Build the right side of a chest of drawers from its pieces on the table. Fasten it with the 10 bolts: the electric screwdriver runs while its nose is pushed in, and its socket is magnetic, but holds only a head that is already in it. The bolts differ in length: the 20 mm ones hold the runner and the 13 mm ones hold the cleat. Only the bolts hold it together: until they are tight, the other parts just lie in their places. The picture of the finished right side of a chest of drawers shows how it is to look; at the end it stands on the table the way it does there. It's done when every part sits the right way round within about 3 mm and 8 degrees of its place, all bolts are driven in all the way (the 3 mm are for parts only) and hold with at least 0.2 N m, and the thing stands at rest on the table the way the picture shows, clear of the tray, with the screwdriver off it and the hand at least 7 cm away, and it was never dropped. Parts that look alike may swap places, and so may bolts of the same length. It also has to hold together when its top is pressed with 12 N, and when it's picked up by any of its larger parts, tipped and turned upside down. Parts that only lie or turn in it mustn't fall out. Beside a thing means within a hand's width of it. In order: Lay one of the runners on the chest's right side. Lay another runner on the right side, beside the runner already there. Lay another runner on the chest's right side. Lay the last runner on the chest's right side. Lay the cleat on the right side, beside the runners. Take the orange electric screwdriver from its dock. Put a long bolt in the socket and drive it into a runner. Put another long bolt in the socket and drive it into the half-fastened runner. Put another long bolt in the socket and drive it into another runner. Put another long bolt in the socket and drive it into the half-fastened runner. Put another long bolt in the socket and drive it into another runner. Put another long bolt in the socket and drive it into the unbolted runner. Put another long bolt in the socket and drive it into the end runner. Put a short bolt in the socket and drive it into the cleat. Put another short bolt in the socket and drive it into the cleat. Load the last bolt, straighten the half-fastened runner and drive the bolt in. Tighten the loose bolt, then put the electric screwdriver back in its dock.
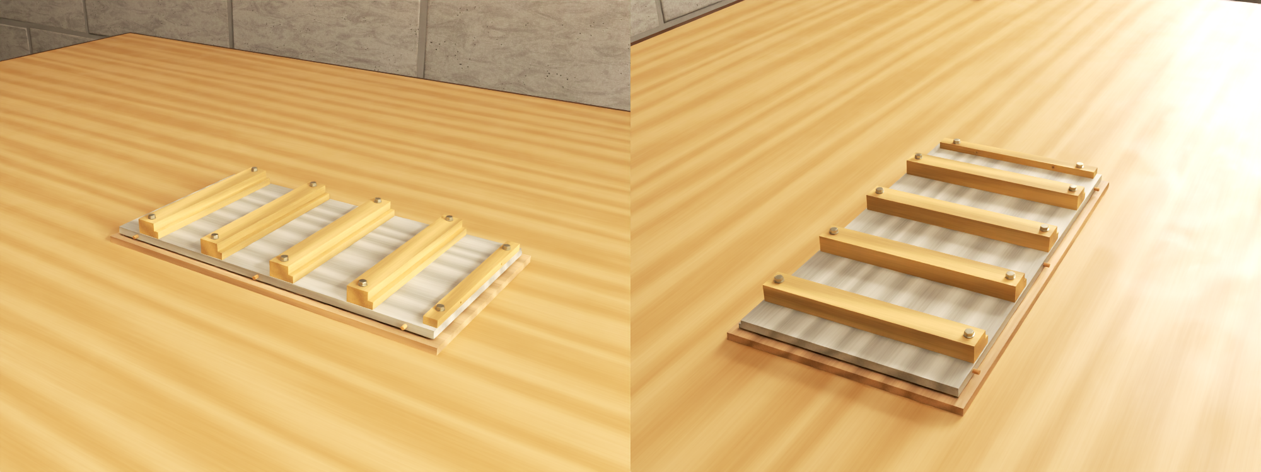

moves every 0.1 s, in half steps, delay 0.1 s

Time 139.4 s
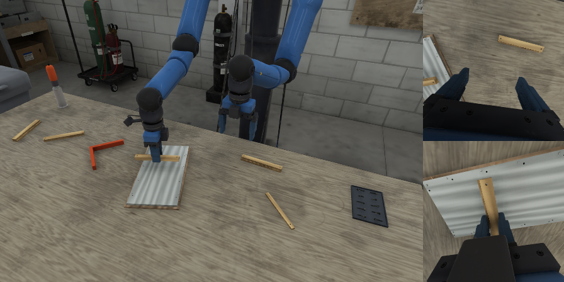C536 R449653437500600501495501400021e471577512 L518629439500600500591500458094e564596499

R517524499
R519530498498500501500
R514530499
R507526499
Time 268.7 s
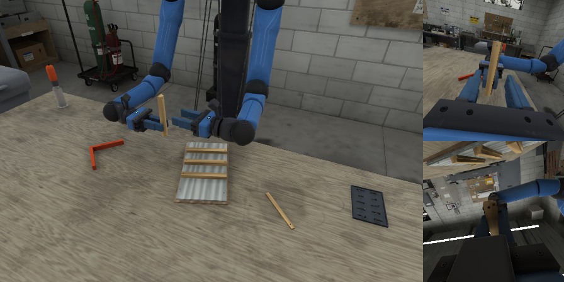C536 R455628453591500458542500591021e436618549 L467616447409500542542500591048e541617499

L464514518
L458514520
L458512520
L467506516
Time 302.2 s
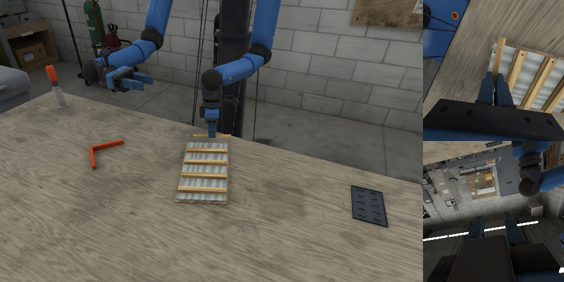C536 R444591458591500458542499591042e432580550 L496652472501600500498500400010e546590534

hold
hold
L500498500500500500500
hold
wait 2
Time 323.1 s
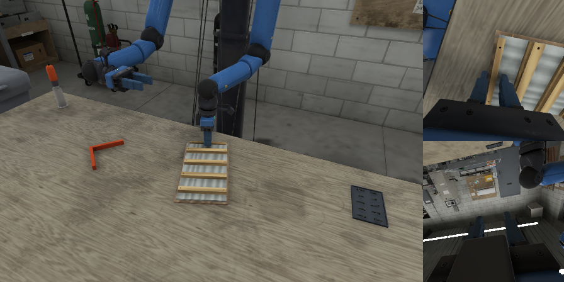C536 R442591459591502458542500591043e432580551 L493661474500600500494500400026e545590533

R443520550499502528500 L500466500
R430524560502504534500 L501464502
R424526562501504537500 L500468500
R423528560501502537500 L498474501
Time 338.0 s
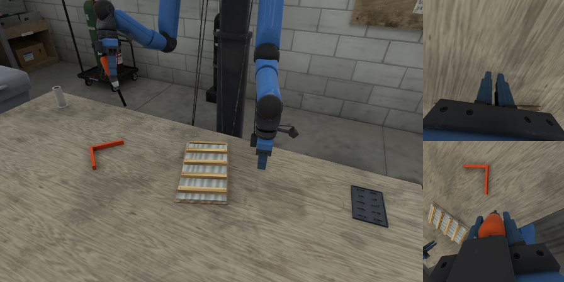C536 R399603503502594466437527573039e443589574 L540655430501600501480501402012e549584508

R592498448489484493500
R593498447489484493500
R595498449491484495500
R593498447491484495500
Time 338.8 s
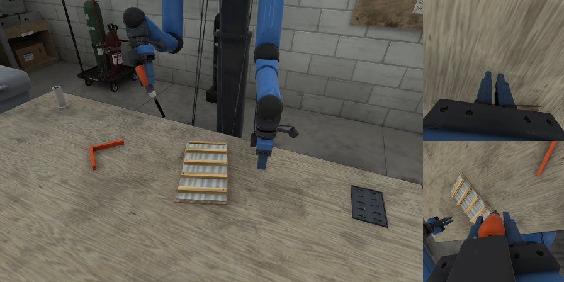C536 R440603480518588457425541552039e450590573 L540655430501600501480501402012e549584508

R589498451489486496500
R578498457491488495500
R561498465492490496500
R540496476493494498500
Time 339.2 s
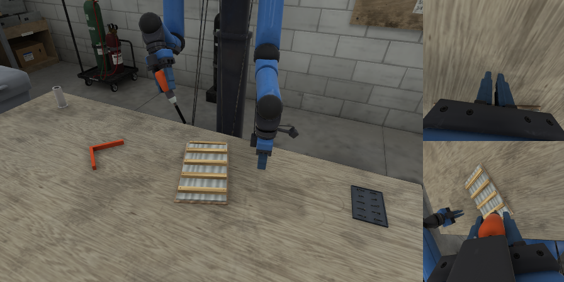C536 R459603469525584452421547540039e453589569 L540656430501600501480501402012e549584508

R523496487
R509496495499498498500
hold
hold
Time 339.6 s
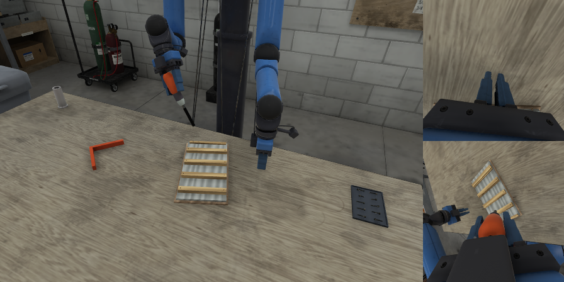C536 R465603466528583451420548537039e453589567 L540656430501600501480501402012e549584508

hold
hold
B500503500
B500510500
B500519500
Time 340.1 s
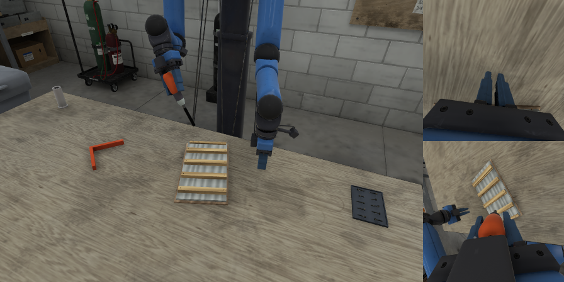C536 R465603465528582451421549536039e454589567 L541655430501600501480501402012e549584508

B500526500
B500533500
L506502498 B500540499
B500546499
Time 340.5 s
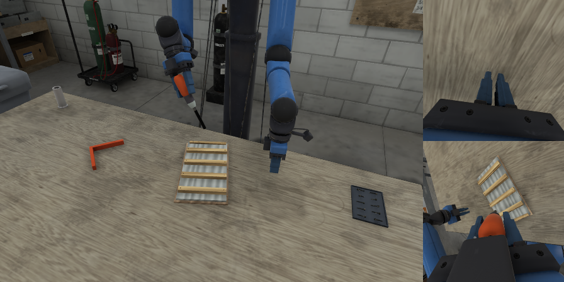C536 R477603460528583451421549536039e464589562 L552655424501600501480501402012e559584503

B499549499
B499552499
B500555499
B500556500
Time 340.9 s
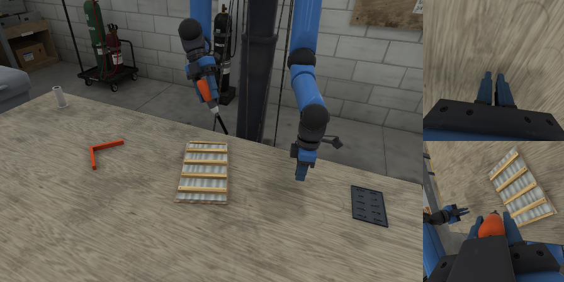C536 R497603451528583451421549537039e484589554 L573655415501600501479501402012e579584494

B500555500
B500553499
B500550499
B500546500
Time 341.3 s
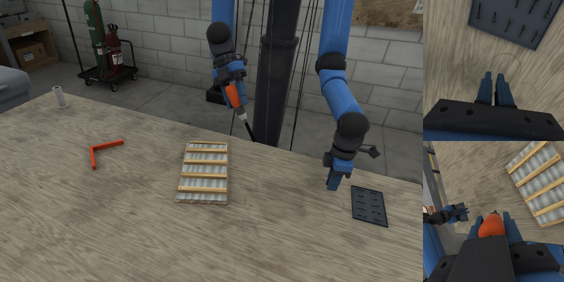C536 R520603440527583451421548537039e506589543 L595656404501600501479501402012e601584484

B500541500
B499535499
B499528499
B500520500
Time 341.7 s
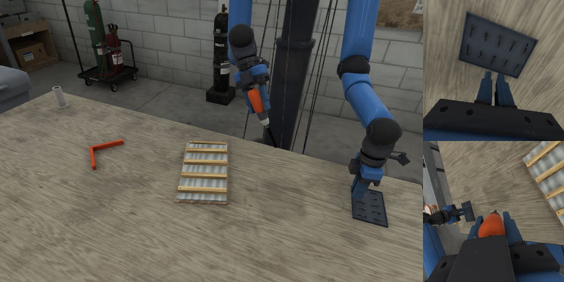C536 R536603433527583451421548537039e523589536 L610656397501600501479501402012e618584476

B501512500
hold
hold
hold
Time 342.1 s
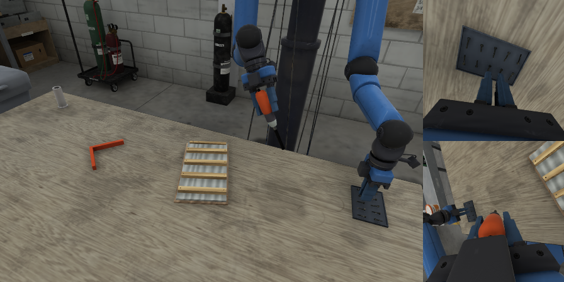C536 R539603431527583451421548537039e528589533 L614656395501600501479501402012e623584473

hold
hold
hold
hold
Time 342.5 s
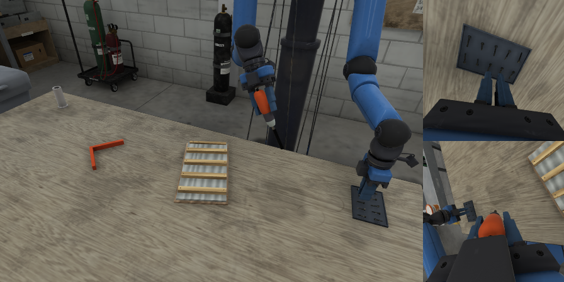C536 R539603432527583451421548537039e528589533 L614655395501600501479501402012e623584473

hold
hold
hold
hold
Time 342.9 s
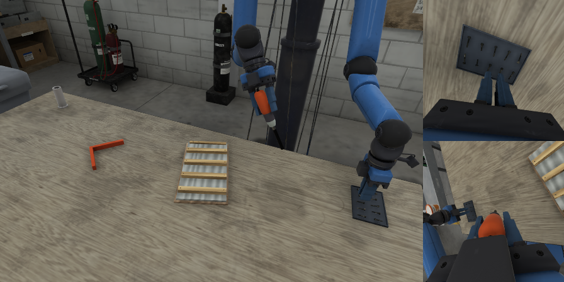C536 R539603431527583451421548537039e528589533 L614656395501600501479501402012e623584473

hold
hold
hold
hold
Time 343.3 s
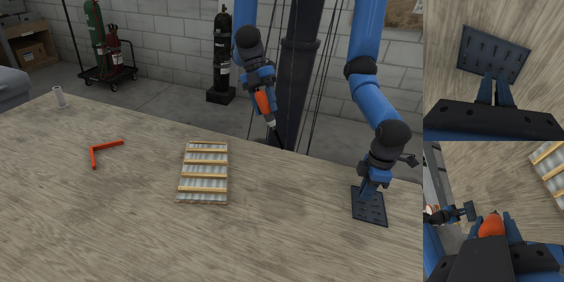C536 R539603431527583451421548537039e528589533 L614656395501600501479501402012e623584473

hold
hold
hold
hold
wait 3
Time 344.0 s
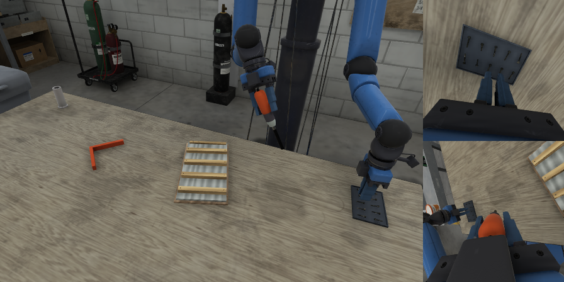C536 R539603431527583451421548537039e528589533 L614656395501600501479501402012e623584473

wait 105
L503500500
L507504499
L514512499500502500500
L526518497500504500500
L533522497
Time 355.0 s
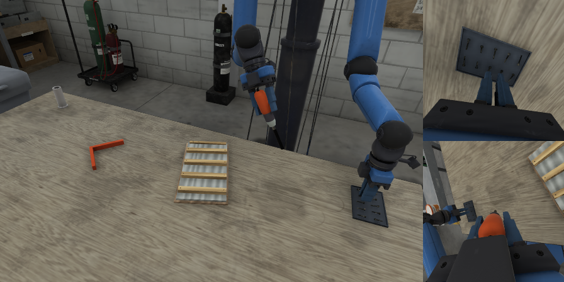C536 R539603432527583451421548537039e528589533 L616657395501600501478501402012e624584473

L533526500500504500500
L526526500
L516520500
L507514499
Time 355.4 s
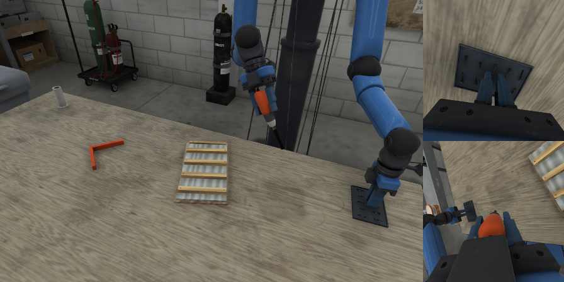C536 R539603431527583451421548537039e528589533 L622663395501600501476501403012e626584471

L503510500
L501506502
L501504502
hold
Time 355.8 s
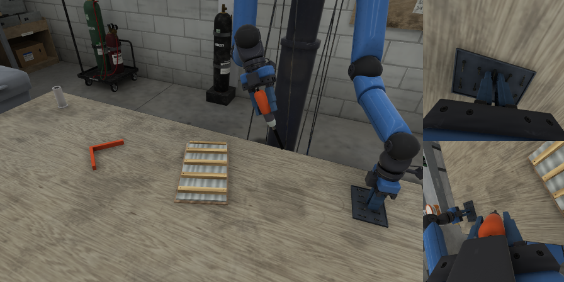C536 R539603431527583451421548537039e528589533 L623665395501600501476501403012e626583471

hold
L500502500500500500488
hold
hold
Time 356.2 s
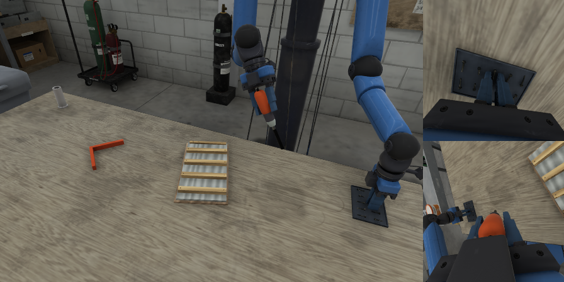C536 R539603432527583451421548537039e528589533 L623665395500600501476501403009e626583470

L500502503
hold
hold
hold
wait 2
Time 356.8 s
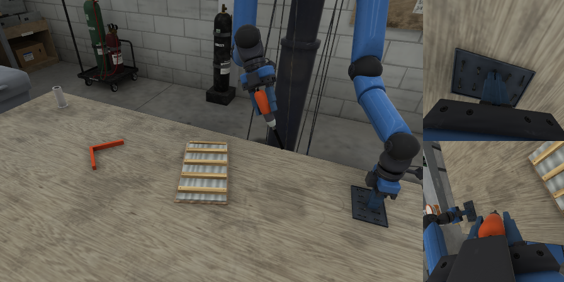C536 R539603432527583451421548537039e528589533 L623665394501600500476501403001e626583470

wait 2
R504502499 L500496503
R509506498 L500488503500500500500
R512512499 L497476502501496502500
R513518497500498497500 L491470505502488503500
R513518497 L483472508505476506500
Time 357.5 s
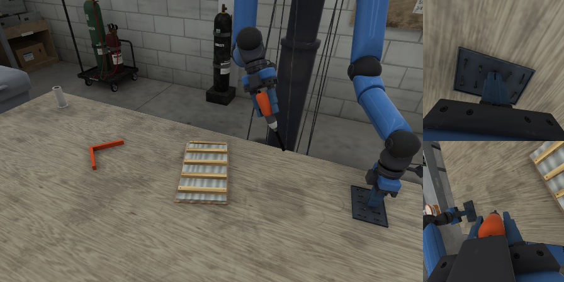C536 R540605431527583451421548537039e528589533 L623663395500600501477501403001e626584472

R510516497 L471476512507462509500
R506512498 L460482516511446514500
R504506499 L452488520515436516500
L450492524520432515500
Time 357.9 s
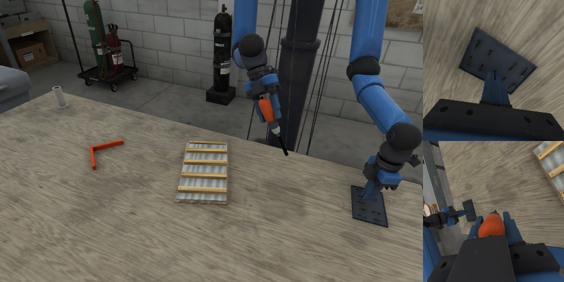C536 R543609430529582451421549537039e529589534 L617658397492600505506506400001e625584473

R501498502 L450492524522430516500
L450492524524430514500
L450492524527432512500
L450492524529434511500
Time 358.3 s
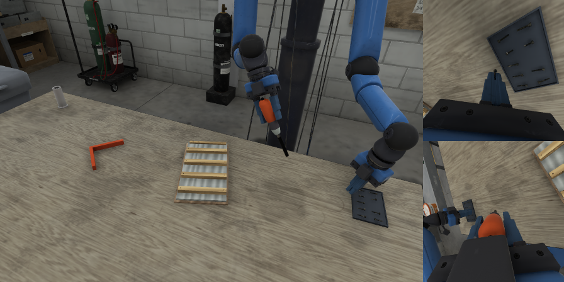C536 R543609430529582451421549536039e529589534 L605656402477596513554524419001e625585473

L452492523531434511500
L452492523535436508500
L452492523538436506500
L450490521541438506500
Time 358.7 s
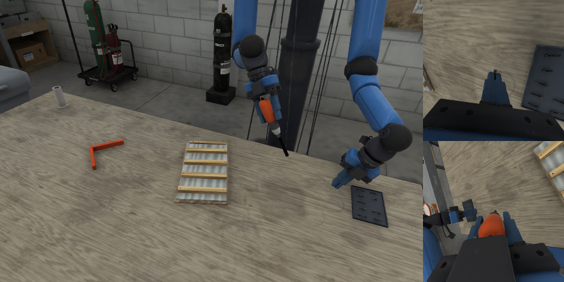C536 R543609430529582451421549536039e529589534 L594654408462590519583543463001e624585474

L450490524542440505500
L452490523544440504500
L452490523546442504500
L452490523550446502500
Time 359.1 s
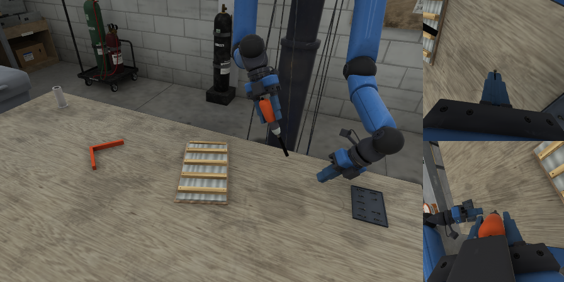C536 R543609430529582451421549536039e529589534 L583653412448582526586548520001e623585474

L452490523551446501500
L452488523553448499500
L452488523556452500500
L456490519550458499500
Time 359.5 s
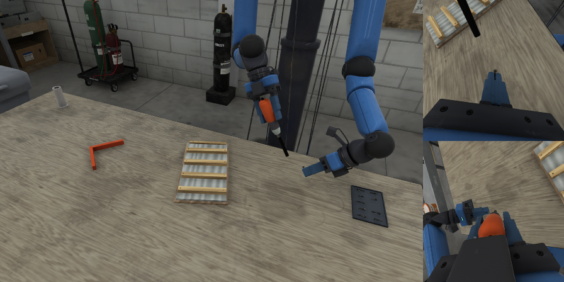C536 R543609430529582451421549536039e529589534 L572650418436570532567530568001e622585474

L465492514543464500500
L476494511530474499500
L485494507519486498500
L492496503510494500500
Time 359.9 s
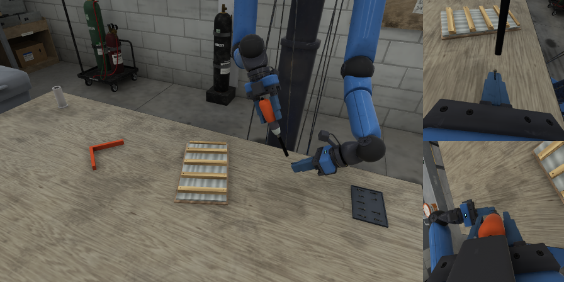C536 R543609430529582451421549536039e529589534 L564649421428560534545503589001e621585474

hold
hold
hold
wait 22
R500500500
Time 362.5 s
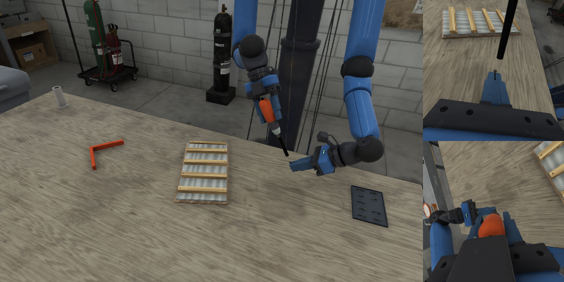C536 R543609430529582451421549536039e529589534 L563648421427559535543499590001e621584474

R502504499
R506510498
R510514497
R509514495
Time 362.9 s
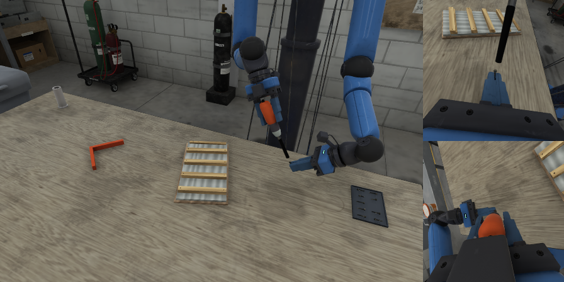C536 R544611430529582451421549536039e529589534 L563648421427559535543499590001e621584474

R506512495
R505508496
R504506499
R504506499
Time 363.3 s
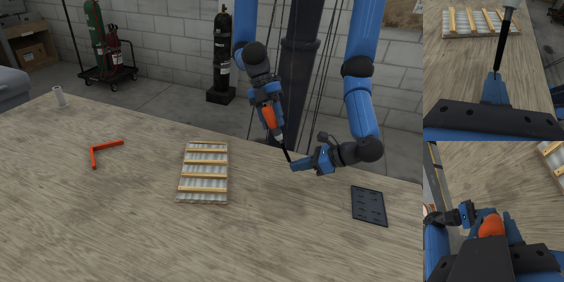C536 R545614428529582451421549536039e529589534 L563648421427559535543499590001e621584474

R504506499
R507508499
R507510499
R507510499
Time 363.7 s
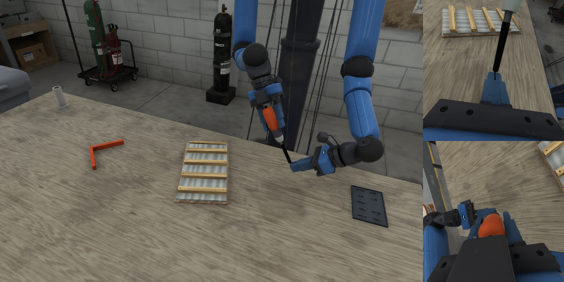C536 R546616428529583451421549536039e530589534 L564649421427559535542499591001e621584474

R504508499 L497494502
R504508499
hold
hold
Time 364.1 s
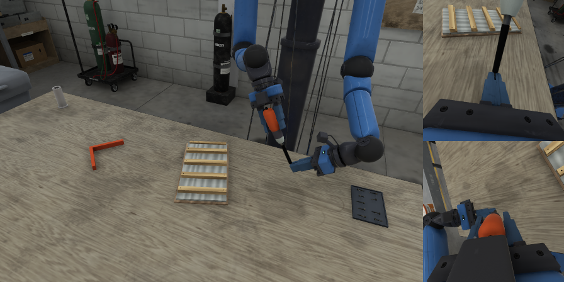C536 R547616428529582451421549536039e530589534 L564649421427560535542499591001e621584474

hold
R501502502
R498500501
R498498501
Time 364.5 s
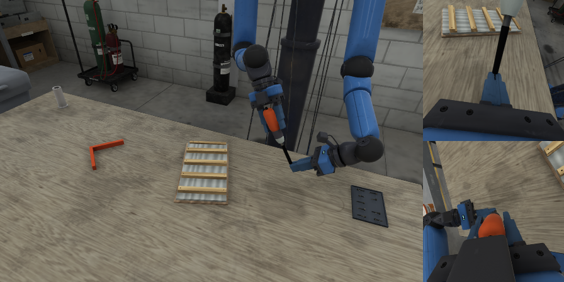C536 R547616428529582451421549536039e530589534 L564649421427559535543499590001e621584474

R498498501
hold
R500500500
hold
hold
